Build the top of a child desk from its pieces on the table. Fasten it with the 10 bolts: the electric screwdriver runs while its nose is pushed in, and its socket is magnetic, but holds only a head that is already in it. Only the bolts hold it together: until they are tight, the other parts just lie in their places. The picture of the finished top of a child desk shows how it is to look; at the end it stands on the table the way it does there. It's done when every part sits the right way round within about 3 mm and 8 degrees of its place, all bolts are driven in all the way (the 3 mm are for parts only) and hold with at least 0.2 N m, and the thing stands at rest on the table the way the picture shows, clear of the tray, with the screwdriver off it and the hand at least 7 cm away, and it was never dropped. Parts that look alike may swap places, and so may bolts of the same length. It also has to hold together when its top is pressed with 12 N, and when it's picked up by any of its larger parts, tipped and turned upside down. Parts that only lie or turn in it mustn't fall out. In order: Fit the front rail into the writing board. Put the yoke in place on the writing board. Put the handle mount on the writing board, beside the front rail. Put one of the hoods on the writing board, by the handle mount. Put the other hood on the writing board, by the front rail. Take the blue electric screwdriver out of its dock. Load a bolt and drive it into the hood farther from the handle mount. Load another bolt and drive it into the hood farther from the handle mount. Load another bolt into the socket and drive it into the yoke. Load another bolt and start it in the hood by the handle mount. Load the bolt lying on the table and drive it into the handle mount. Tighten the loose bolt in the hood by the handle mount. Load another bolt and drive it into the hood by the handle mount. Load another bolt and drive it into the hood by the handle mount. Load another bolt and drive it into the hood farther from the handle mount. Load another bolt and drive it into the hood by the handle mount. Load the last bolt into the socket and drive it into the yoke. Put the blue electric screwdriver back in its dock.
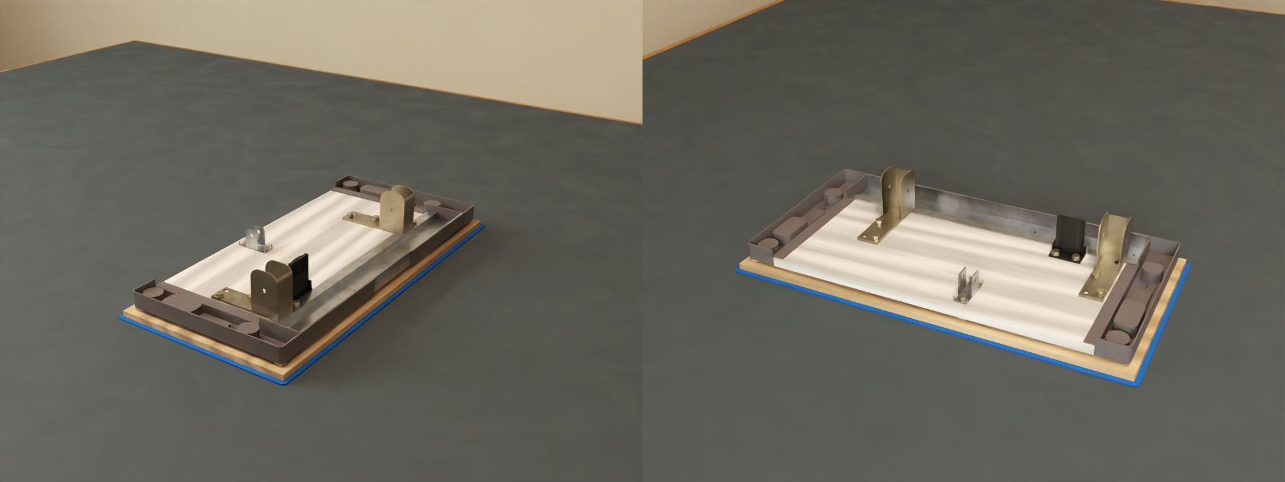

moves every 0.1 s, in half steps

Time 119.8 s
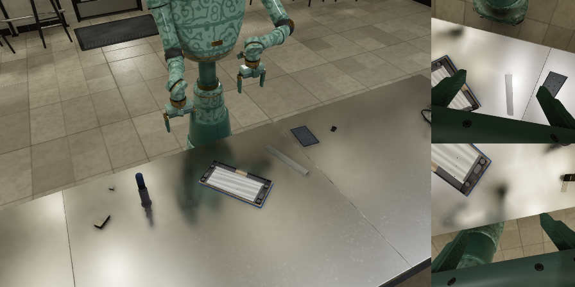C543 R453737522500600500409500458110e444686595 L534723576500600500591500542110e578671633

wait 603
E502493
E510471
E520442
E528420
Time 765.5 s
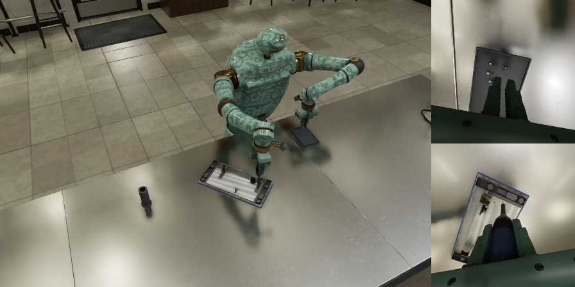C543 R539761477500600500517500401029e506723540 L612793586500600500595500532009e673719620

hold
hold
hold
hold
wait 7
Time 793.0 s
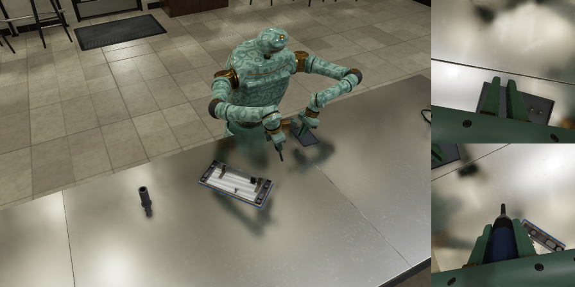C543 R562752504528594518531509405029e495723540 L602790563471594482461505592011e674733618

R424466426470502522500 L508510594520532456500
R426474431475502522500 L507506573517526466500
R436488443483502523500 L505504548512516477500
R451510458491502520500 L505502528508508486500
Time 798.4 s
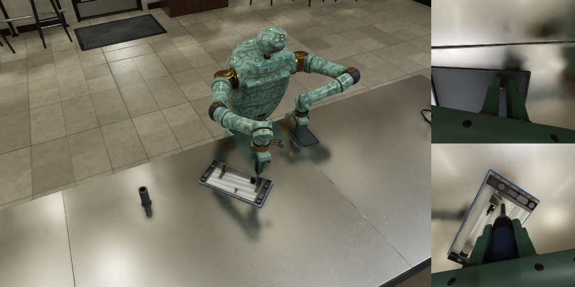C543 R539766484500600500528500404029e495728540 L604802583500600501484499599011e668729612

hold
hold
L500498500500500500497
L500498500500500500504
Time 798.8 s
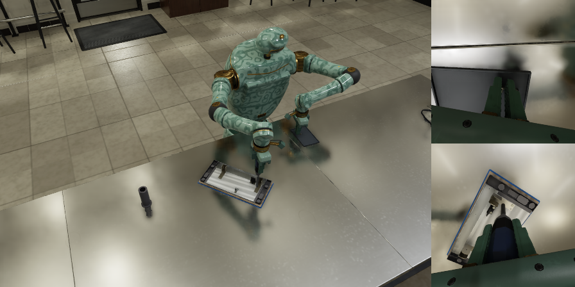C543 R539767484500600500528500404029e495729539 L604802583500600501484499599007e668729612

hold
hold
R499494502499500502500
R499496502
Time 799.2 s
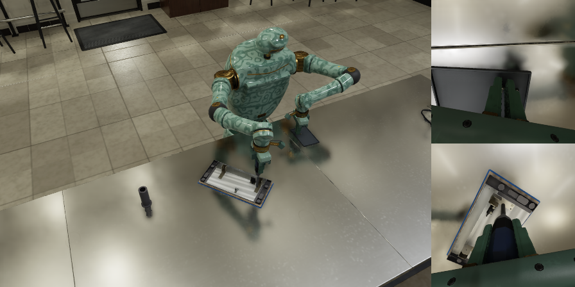C543 R539767484500600500528500404029e495729539 L605801583500600501484499599007e668729612

L499500502
hold
hold
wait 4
R499498502 L499496502
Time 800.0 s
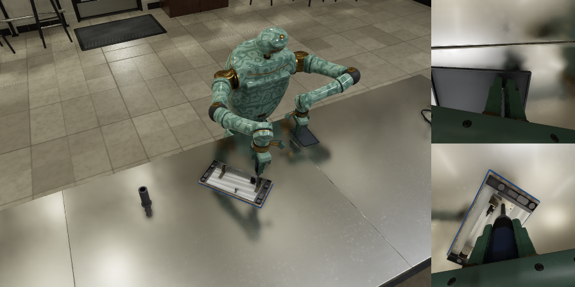C543 R539767484500600500528500404029e495729539 L604802583500600501484499599007e668729612

R499502502 L499492502
R499506502 L502488501500504500500
R499508502 L507486503500516500500
R499510502 L512488508500528500500
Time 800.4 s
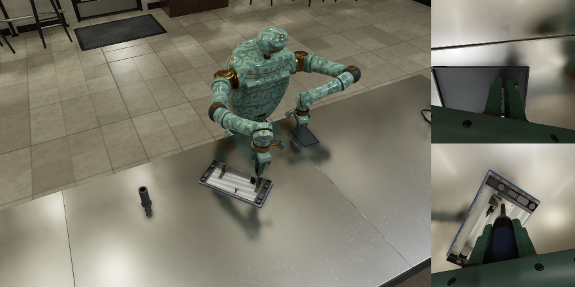C543 R539768484500600500528500404029e495729539 L605799583500600501492499600007e669727612

R499512502 L515494511500542500500
L517498512500552500500
R498510499 L518500513500550500500
L517504512500540500500
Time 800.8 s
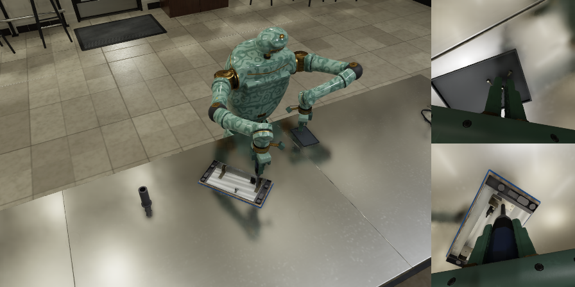C543 R539768484500600500528500404029e495730539 L609799586500600500528500596007e671725616

L509508504500524500500
L504512502501510498500
L500510500
L498506499500500500514
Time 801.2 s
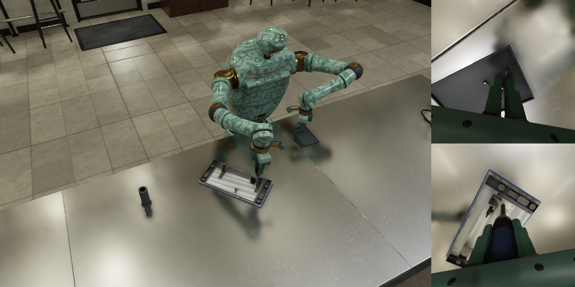C543 R539769484500600500528500404029e495730539 L610801586501600501535499594007e672725616

L498502499500500500504
hold
hold
hold
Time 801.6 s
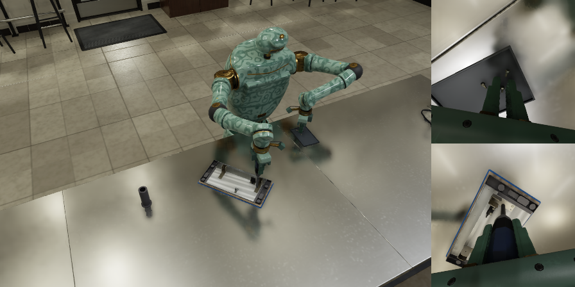C543 R539769484500600500528500404029e495730539 L610802586501600501535499594011e672725616

hold
L500498500
L500494500
L504490500500496500500
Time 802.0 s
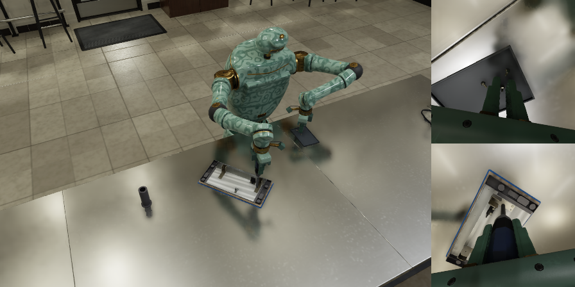C543 R539769484500600500528500404029e495730539 L610801586501600501535499594011e672725616

L512488497500486500500
L520490496500478500503
L520494496500478500500
L515498496500484500496
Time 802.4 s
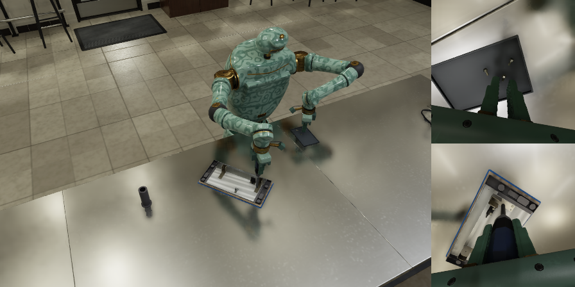C543 R539769484499600500528500404029e495730539 L614799585500600500521499598011e674724619

L506500496500490500500
L501500498
hold
hold
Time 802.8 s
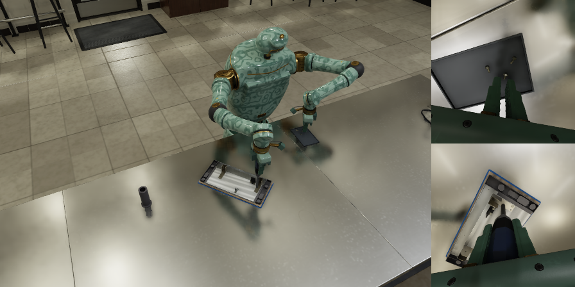C543 R539769484500600500528500404029e495730539 L614799585500600501518499598009e675725620

hold
hold
hold
hold
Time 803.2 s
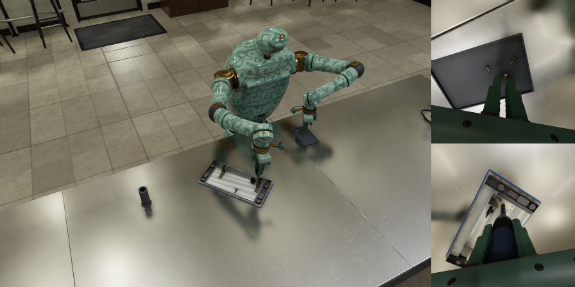C543 R539769484500600500528500404029e495730539 L614799585500600501518499598009e675725620

hold
hold
hold
hold
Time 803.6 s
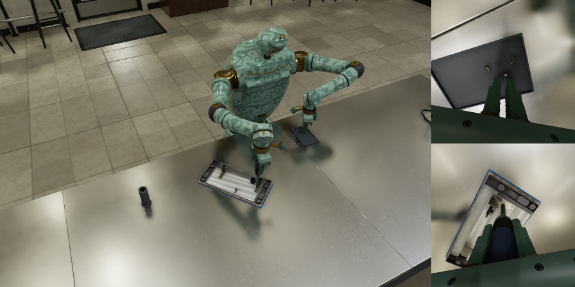C543 R539769484500600500528500404029e495730539 L614799585500600501518499598009e675725620

hold
hold
hold
hold
